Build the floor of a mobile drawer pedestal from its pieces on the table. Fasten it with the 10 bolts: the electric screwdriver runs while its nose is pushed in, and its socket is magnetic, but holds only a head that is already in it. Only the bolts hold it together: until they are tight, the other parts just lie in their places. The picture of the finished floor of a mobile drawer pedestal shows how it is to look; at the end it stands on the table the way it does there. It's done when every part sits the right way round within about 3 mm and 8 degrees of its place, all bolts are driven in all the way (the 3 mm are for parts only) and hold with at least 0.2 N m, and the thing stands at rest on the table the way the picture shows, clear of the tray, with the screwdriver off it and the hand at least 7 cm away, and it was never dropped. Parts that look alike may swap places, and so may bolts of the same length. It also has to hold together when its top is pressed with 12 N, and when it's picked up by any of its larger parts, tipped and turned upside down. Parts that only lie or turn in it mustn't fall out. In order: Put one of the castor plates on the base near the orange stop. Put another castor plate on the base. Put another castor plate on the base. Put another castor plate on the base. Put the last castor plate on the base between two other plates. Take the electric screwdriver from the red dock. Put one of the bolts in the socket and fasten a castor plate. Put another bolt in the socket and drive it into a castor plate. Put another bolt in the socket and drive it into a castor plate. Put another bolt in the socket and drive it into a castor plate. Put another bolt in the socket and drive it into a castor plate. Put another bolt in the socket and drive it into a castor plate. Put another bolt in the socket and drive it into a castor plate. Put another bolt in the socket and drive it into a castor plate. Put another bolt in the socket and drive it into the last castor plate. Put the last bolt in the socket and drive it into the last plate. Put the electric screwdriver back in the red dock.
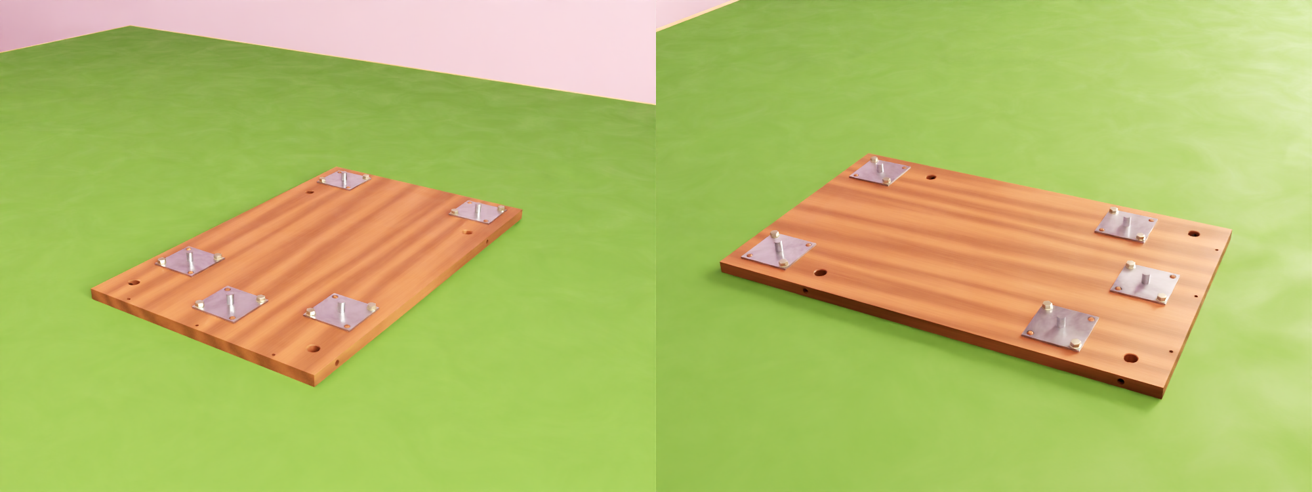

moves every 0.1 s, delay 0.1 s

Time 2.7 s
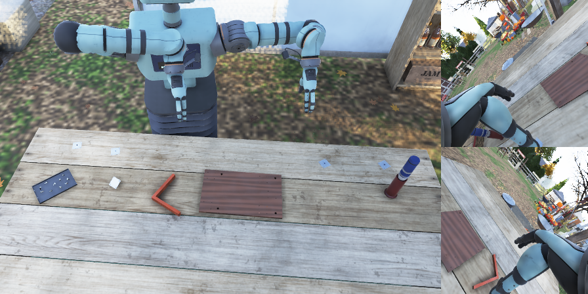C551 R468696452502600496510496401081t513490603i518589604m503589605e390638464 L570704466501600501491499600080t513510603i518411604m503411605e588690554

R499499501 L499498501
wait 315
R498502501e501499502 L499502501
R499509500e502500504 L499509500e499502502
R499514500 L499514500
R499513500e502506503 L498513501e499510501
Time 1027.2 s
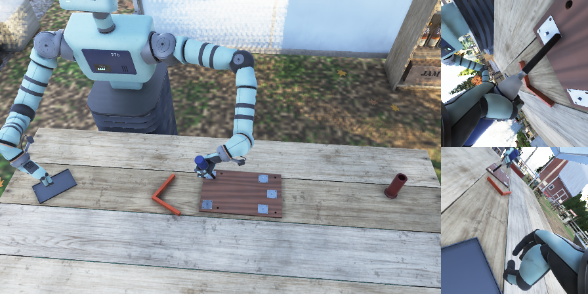C551 R337765425504600499583496444004t514527590i515551592m505536562e296747497 L477756420457544421583484447000t531445586i516470560m505472560e517688500

L505484511493499505500
L510481519489500509500
L513481523485501511500
L513484523484500511500
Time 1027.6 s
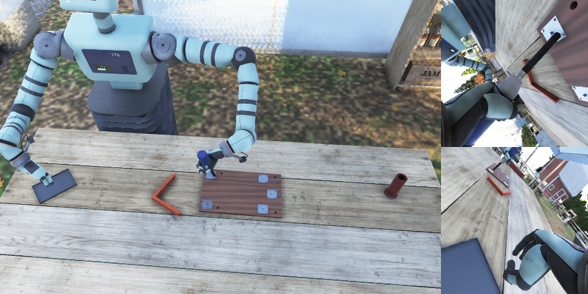C551 R337765425504600499583496444004t514527590i515551592m505536562e296747497 L481750425454529416585486449000t531445586i516470560m505472560e520685507

L511489519487500509500
L508493513491500507500
L504495507494500504500
hold
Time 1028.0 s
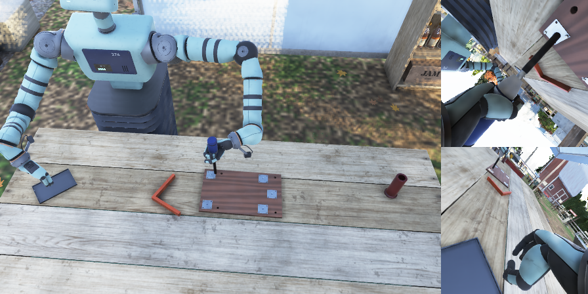C551 R337765425504600499583496444004t514527590i515551592m505536562e296747497 L485746431452509413587488452000t531445586i516470560m505472560e521685511

L499498502m499491488
hold
L499498502500500500500
hold
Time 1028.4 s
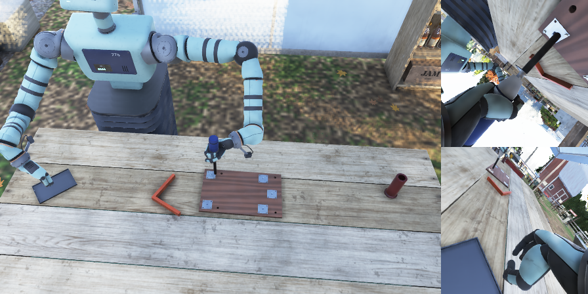C551 R337765425504600499583496444004t514527590i515551592m505536562e296747497 L485745432452506412587488452000t531445586i516470560m504472560e521686511

hold
Li502493484
hold
L499497501m500491488
hold
hold
Li501493484
Lm500491488
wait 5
Lm501491488
hold
hold
hold
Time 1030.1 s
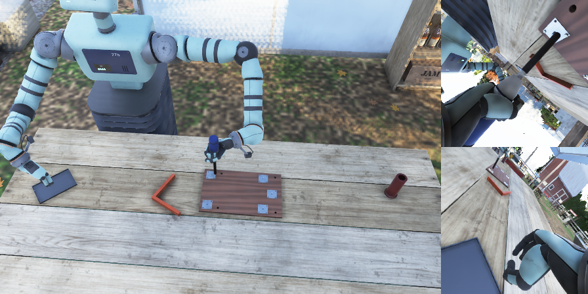C551 R337765425504600499583496444004t514527590i515551592m505536562e296747497 L485745432452506412587488452000t531445586i517470560m505472560e521686511

hold
hold
Lm500491488
hold
Lm499491488
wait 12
Li500493483
hold
hold
hold
hold
Lm501491488
Li501493484
hold
hold
hold
hold
hold
Lm500491488
hold
Li502493483
hold
Lm499491488
hold
hold
hold
hold
hold
hold
Li501493484
Lm500491488
hold
hold
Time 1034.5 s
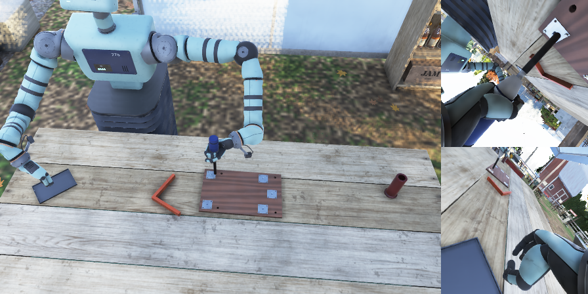C551 R337765425504600499583496444004t514527590i515551592m505536562e296747497 L485745432452506412587488452000t531445586i517470560m505472560e521686511

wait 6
Lm501491488
hold
hold
hold
hold
Lm500491488
hold
hold
Lm499491488
hold
Li500493483
hold
hold
hold
hold
Li501493483
hold
hold
hold
Lm501491488
hold
hold
hold
Li502493483
Lt498493495
L499495501m500491488
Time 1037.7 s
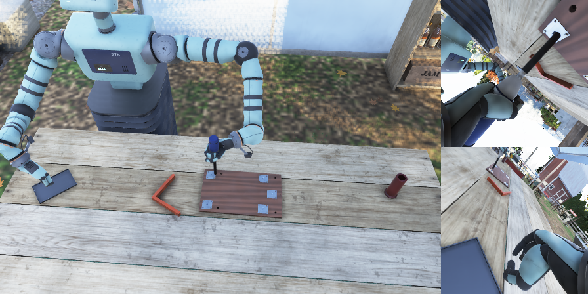C551 R337765425504600499583496444004t514527590i515551592m505536562e296747497 L485745432452506412587488452000t531445586i517470560m505472560e521686511

L500488501
L501478501
L501465501
L501455501m499491488
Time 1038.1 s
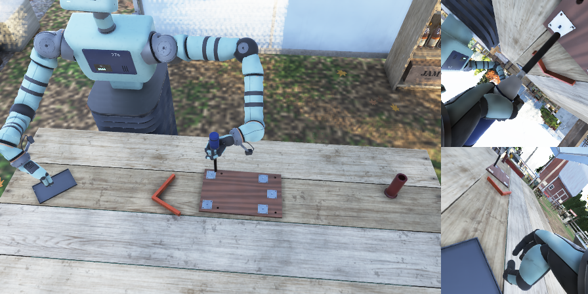C551 R337765425504600499583496444004t514527590i515551592m505536562e296747497 L486739432452506412587488452000t531445585i517470560m505472560e521683513

L500453502
L499458502i501493483
L499469501
L498480501
